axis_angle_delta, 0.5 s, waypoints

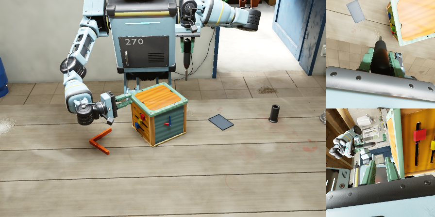R 512 -62 243, -52 85 1, -1 1 -100, 24. L 321 209 381, 1 0 -100, 0 -100 0, 34. Base. Camera 1756 80 1049, -82 1 -57, 2 100 -2

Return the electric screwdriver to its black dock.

right position: 0.0 0.0 0.0; rotation: 0.60 0.48 0.64 0.1
left position: 2.6 19.6 -4.3; rotation: 0.99 0.09 0.05 0.3; gripper: 2.4
base: 0.0 0.0 0.0
